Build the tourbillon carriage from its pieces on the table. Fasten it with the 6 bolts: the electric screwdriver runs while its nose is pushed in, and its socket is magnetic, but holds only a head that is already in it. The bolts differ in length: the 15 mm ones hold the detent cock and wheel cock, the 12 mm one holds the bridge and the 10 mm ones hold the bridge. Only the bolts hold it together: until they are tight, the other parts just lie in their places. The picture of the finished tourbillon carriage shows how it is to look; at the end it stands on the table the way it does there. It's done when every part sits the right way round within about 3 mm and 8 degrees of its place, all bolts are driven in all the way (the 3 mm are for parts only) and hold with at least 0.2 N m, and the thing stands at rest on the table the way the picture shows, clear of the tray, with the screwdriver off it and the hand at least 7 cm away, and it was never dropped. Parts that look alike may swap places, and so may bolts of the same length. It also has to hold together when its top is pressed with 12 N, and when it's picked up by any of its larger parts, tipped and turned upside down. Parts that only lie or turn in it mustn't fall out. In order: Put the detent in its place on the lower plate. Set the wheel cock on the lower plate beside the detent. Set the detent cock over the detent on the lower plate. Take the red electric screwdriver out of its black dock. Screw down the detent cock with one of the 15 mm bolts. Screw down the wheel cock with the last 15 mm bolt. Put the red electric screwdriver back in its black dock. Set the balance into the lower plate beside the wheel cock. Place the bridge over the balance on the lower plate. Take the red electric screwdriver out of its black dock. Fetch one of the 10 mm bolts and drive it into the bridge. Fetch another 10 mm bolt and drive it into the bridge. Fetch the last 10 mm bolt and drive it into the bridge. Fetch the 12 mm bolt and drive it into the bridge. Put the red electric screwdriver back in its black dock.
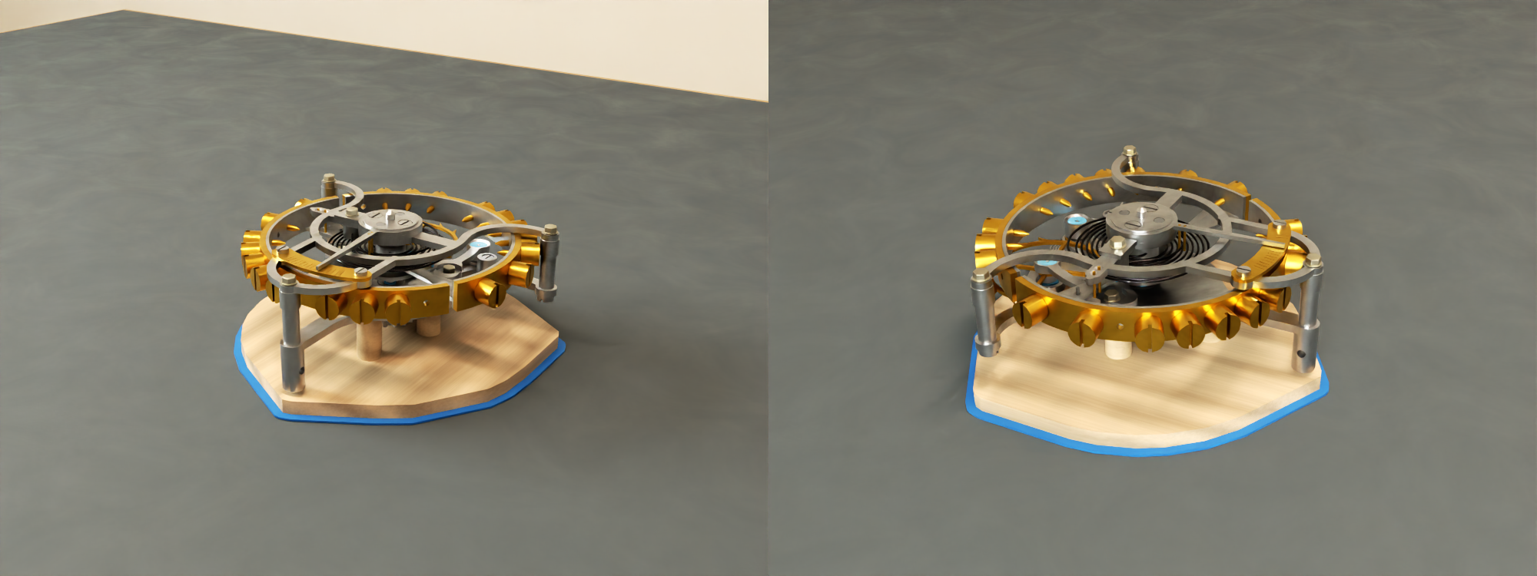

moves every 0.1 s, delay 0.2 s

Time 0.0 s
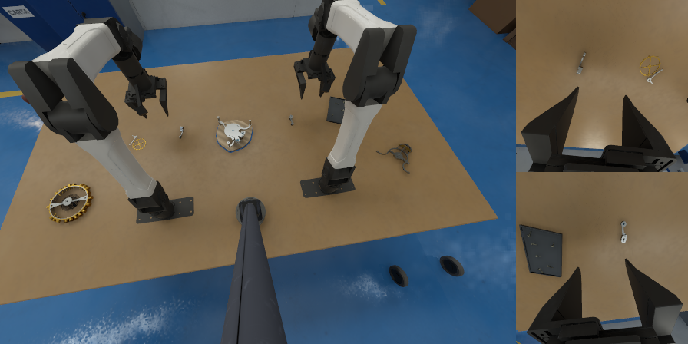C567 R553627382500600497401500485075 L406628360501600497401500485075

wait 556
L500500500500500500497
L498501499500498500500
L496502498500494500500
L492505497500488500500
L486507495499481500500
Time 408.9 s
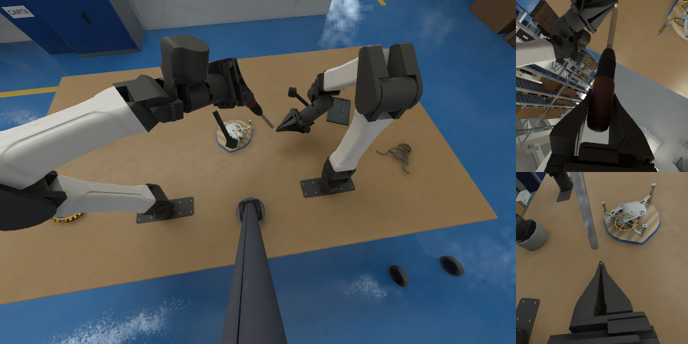C567 R517634349427559465470518594001 L493593347558543569420544540035

hold
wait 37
R498497498
R497495498499501501500
R496494497
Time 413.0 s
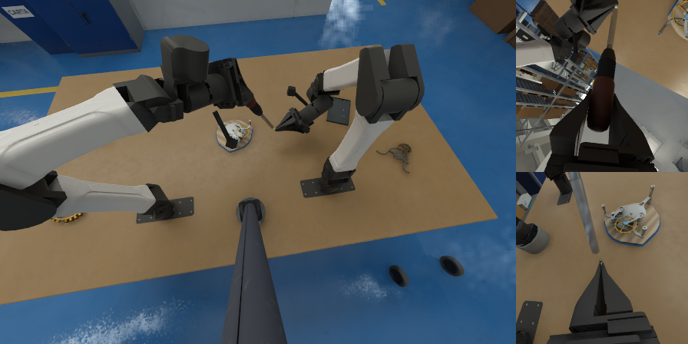C567 R517633348427559466470518594001 L493593347558543569420544540035

R496494497
R496494497499500501500
R497493498
R497493500
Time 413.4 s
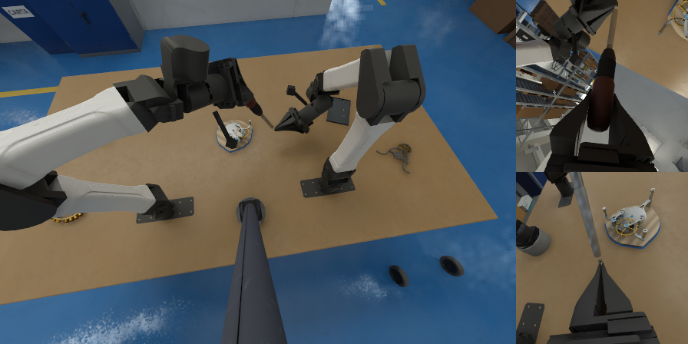C567 R515632348426558466471519594001 L493593347558543569420544540035

R497493502
R498494502501501501500
R498494501 L506472505507499491500
R497493500501501502500 L505476504506500492500
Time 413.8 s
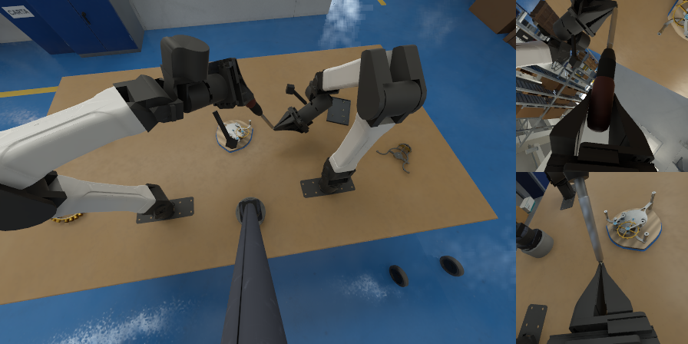C567 R515630348426558465471519594001 L493593347558543569420544540035

R496493500500501503500 L505478504505500493500
hold
hold
hold
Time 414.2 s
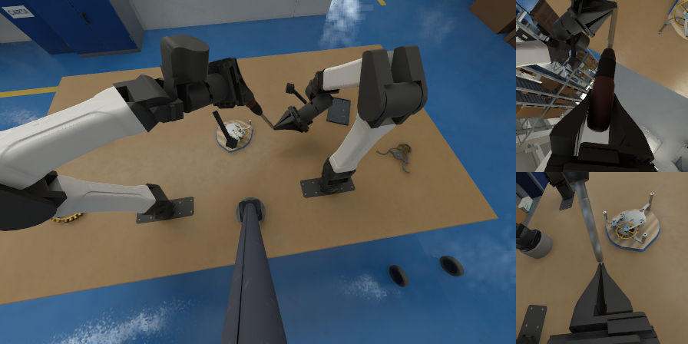C567 R515630348426558466471519594001 L493593347558543569420543541035

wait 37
R496491500500501504500 L506480503
R495488501499502506500 L507486501503501495500
R493484501498502508500 L508493500501502496500
R491478501497503511500 L508500498498503497500
R489470502497504514500 L508510494495504500500
R485460503496505519500 L508525488491505503500
R486460504 L506527489
R491474503498504511500 L506508497497503499500
R496488502500502505500 L505492503502501496500
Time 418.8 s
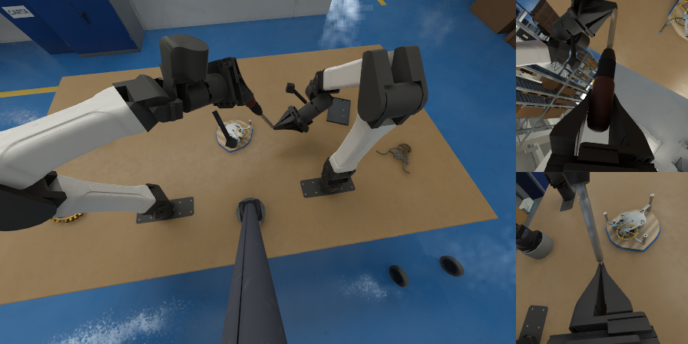C567 R514629347425556465471519594001 L493594347558544568420544541035

R499496500500500501500 L505483505505500494500
R500500500501500500500 L505477506506499493500
R500500499 L505476505
R500500499501499500500 L505477505507500493500
hold
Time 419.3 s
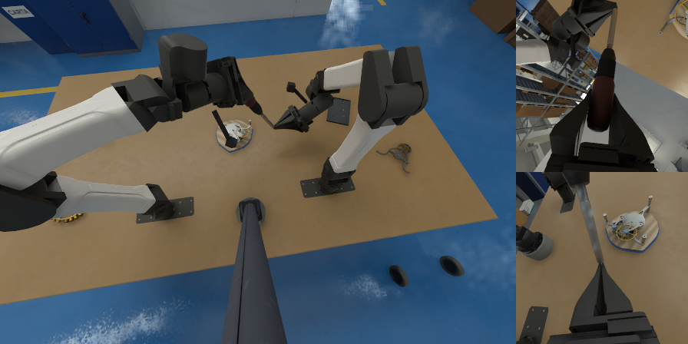C567 R515629348425557467472519594001 L492593347558543569420544540035

hold
hold
hold
hold
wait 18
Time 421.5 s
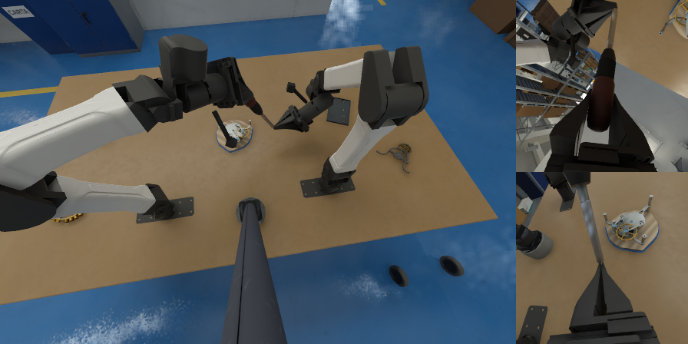C567 R515629348425558466472518594001 L492593347558543569420544540035

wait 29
R500500499499500500517
hold
hold
hold
R500499499 L505475505
R502497500500500500500 L505473506507500492500
R503495501500499500500 L505471507
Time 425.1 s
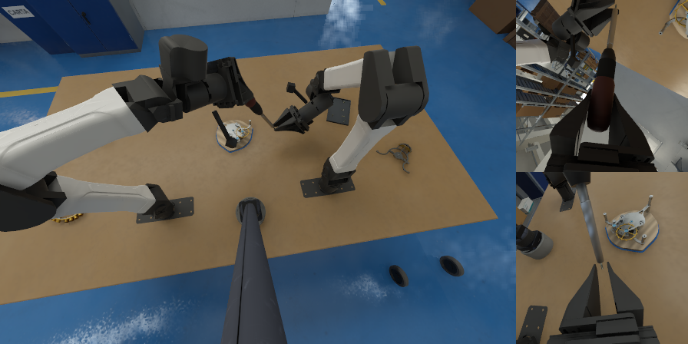C567 R515629348425558466472519594018 L492593347559543569420544541035

R502495501499497500500 L504469505508500492500
R498497500498494500540 L501467506508500494500
R491502496495490499540 L496466509508502498500
R483507491493486497540 L489466512509504503500
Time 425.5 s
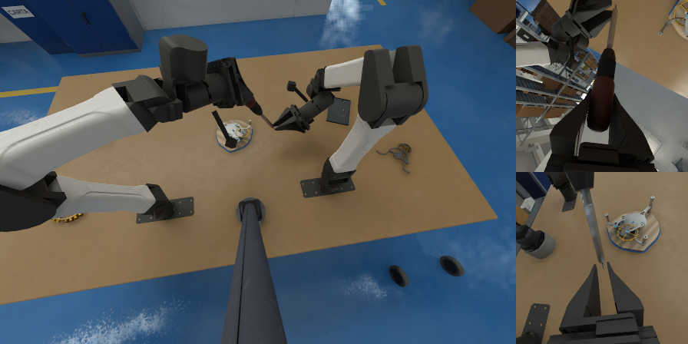C567 R515628348426557463469520593023 L492593347558543569420544541035

R475511486492483497530 L482471516509507511500
R473513484492483497500 L476478518509510517500
R477513486494486497500 L472485519507513521500
R484510489496490497500 L472489517506513521500
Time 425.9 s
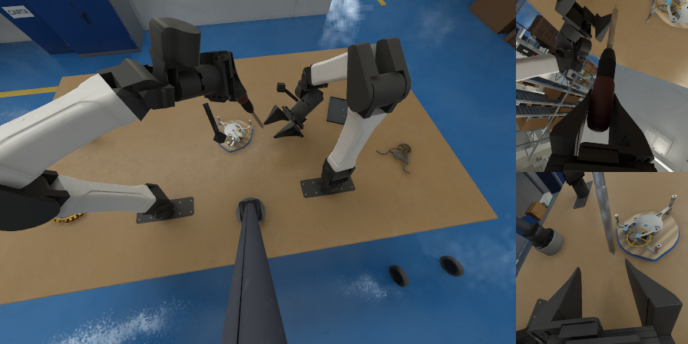C567 R508630344436555446454528584075 L485591350555553565417528548035

R491506494 L476491515506512516500
L483492513506510510500
R498502499499499499500 L492492511507506504500
L500491510
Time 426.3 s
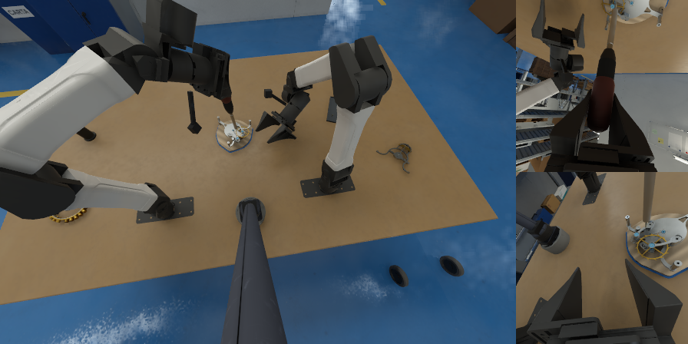C567 R504632341442554439448532579075 L474595353548567556421506561035

L503491509
L504492508
hold
L505485508
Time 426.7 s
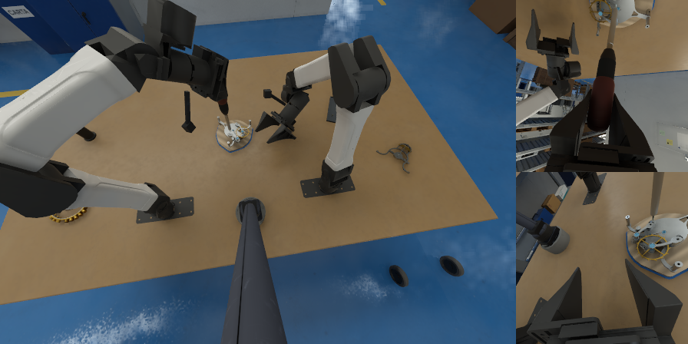C567 R504633341442554439447532579075 L473598353547569555422503562035

hold
hold
hold
hold
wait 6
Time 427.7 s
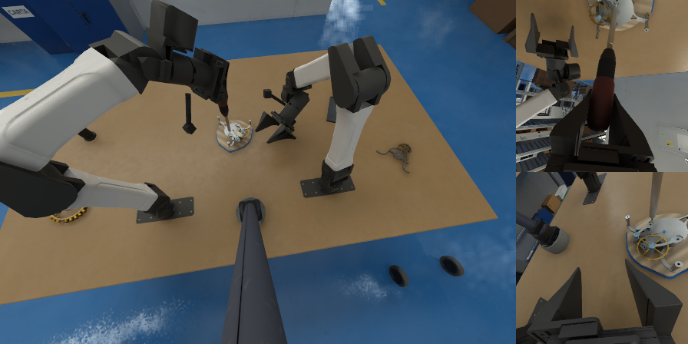C567 R504633341442554439447532579075 L473599353547569555422503562035

hold
hold
hold
hold
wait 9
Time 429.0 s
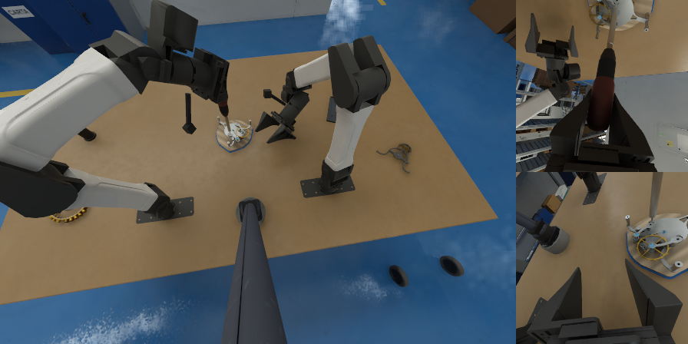C567 R504633341442554439447532579075 L473599353547569555422503562035

hold
hold
hold
hold
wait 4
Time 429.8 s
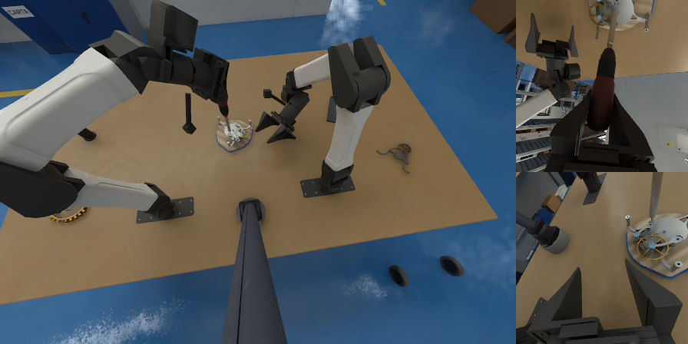C567 R504633341442554439447532579075 L473599353547569555422503562035

hold
hold
hold
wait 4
R500501500
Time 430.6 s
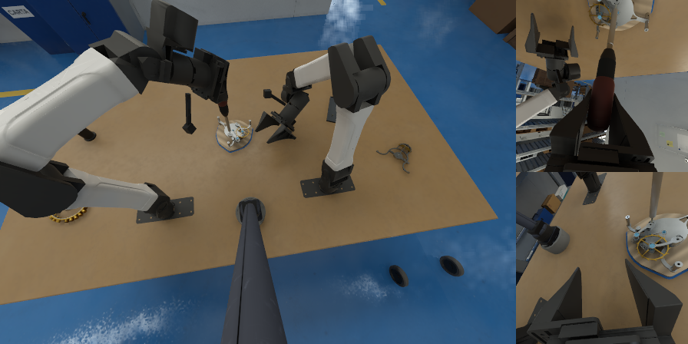C567 R504633341442554439447532579075 L472599353547569555422503562035

hold
hold
hold
hold
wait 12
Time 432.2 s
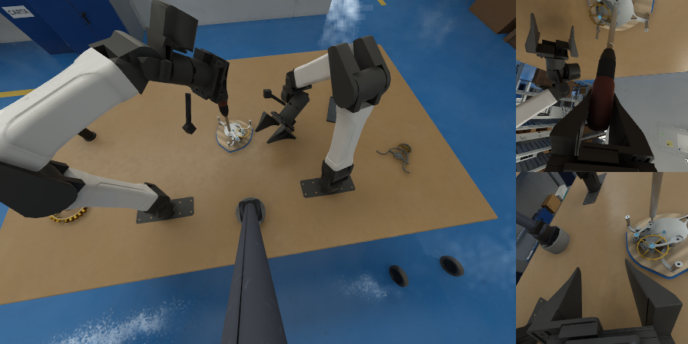C567 R504633341442554439447532579075 L472599353547569555422503562035

hold
hold
hold
hold
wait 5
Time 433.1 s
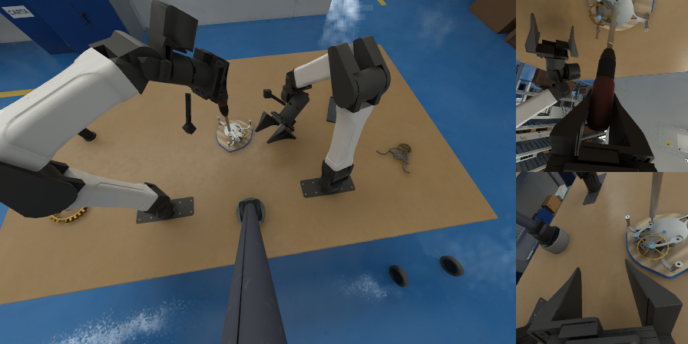C567 R504633341442554439447532579075 L472599353547569555422503562035

hold
hold
hold
hold
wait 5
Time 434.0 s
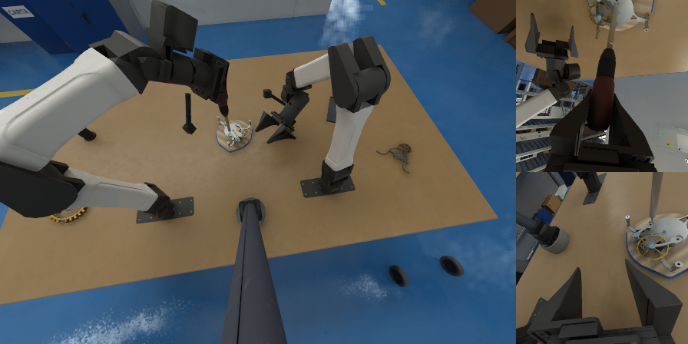C567 R504633341442554439447532579075 L472599353547569555422503562035

hold
hold
hold
hold
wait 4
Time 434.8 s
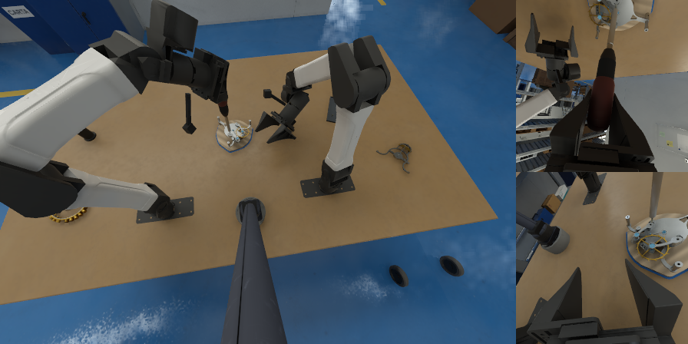C567 R504633341442554439447532579075 L472599353547569555422503562035

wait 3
L505483507
L505484507
L504486507
L504486507507501495500
L503486507
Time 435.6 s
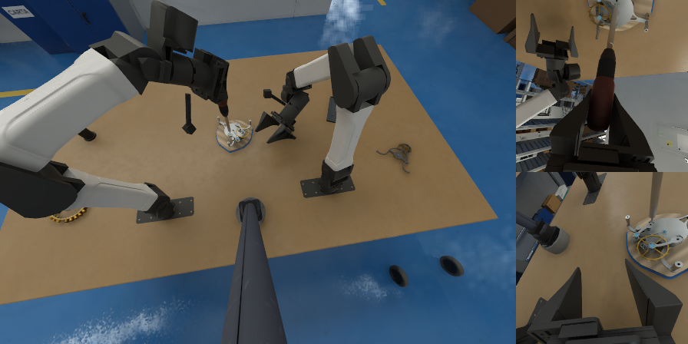C567 R504633341442554439447532579075 L472599353547569555422503562035

L504486507
L504487507507500496500
L504488507506500496500
L504487509506500496500
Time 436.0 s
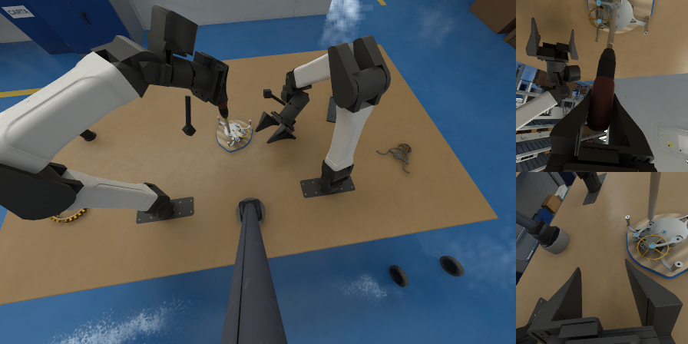C567 R504633341442554439447532579075 L472601352547569555422503563035

L506487509
L507486510
L507486511
L507485512
L507485512507500496500
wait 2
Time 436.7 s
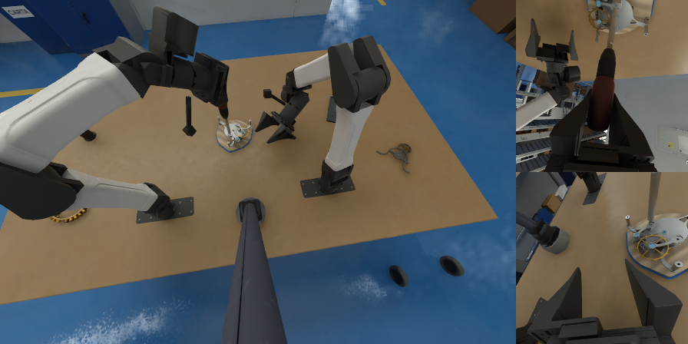C567 R504633341442554439447532579075 L473601353547570554422503563035

hold
hold
hold
hold
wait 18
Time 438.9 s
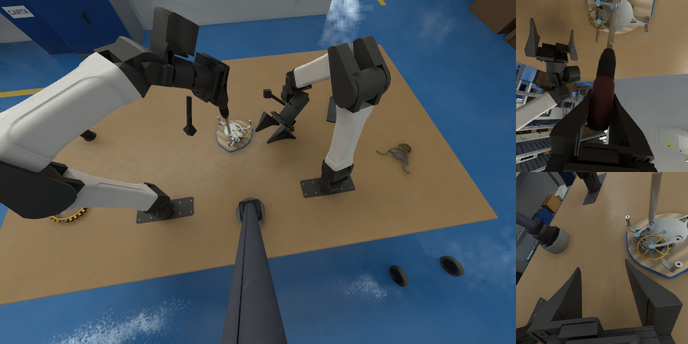C567 R504633341442554439447532579075 L473601353547569554422503563035

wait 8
L506484509
L506482509
L506479508
L506477507507500495500
L506477506
L506482506507501495500
L505485505
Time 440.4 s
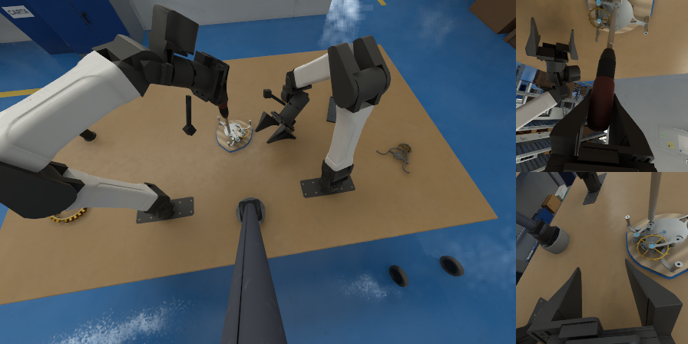C567 R504633341442554439447532579075 L473600353547570554422503563035

L505487505506501496500
L504488505
L506488506
L507488507
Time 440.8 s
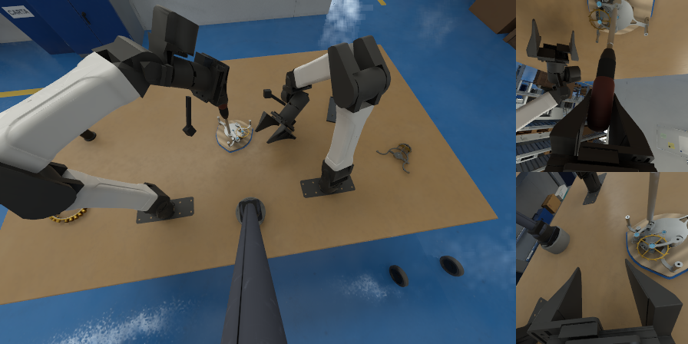C567 R504633341442554439447532579075 L472601352547570554423503563035

L507487509
L507486509
L507486510
L508486510506500496500
hold
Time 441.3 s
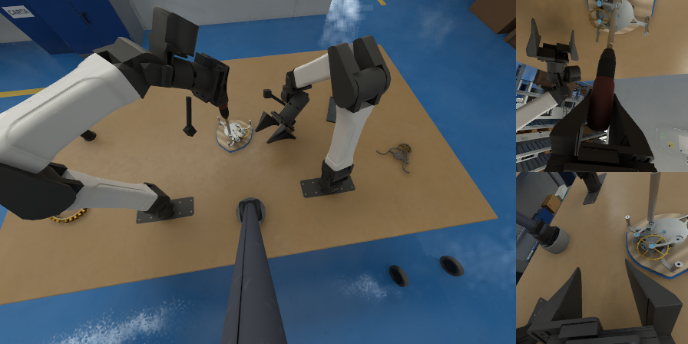C567 R504633341442554439447532579075 L473601353547569554423503563035

hold
hold
hold
hold
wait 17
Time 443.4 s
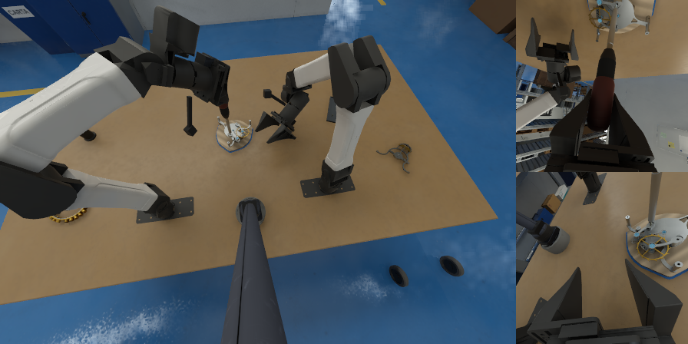C567 R504633341442554439447532579075 L473601353547569554423503563035

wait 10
L505483509
L504479509507499495500
L503477508
L503477507508499495500
L503479507
L502482507507500495500
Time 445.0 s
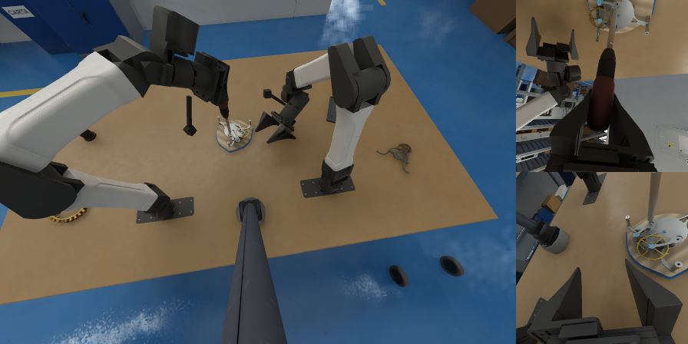C567 R504633341442554439447532579075 L473600353547569555422503563035

L502486507
L503488506506500496500
L504488507506500497500
L504487508505500497500
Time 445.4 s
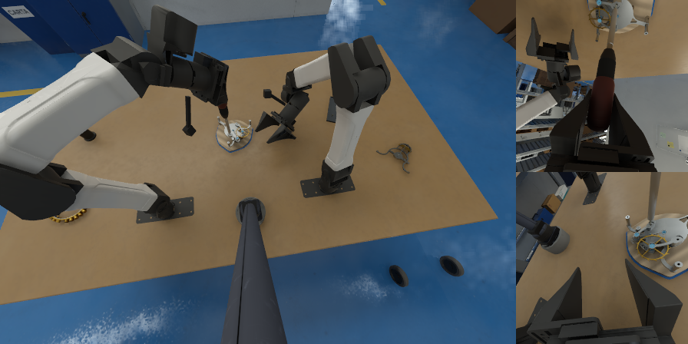C567 R504633341442554439447532579075 L472601352547569554422504563035

L504487509
L507487509506500497500
L507486510
L506486511506500496500
L507486510
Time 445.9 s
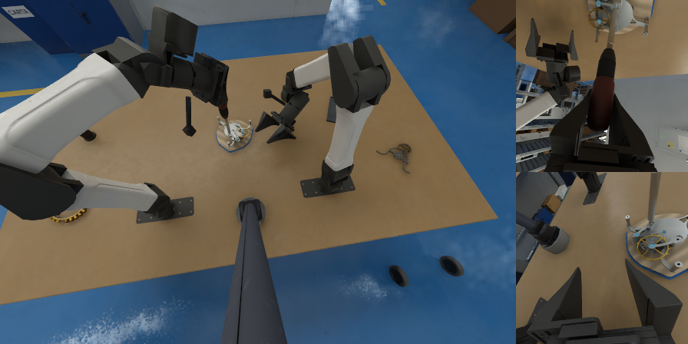C567 R504633341442554439447532579075 L472601353547569555422503563035

hold
hold
hold
L506483509
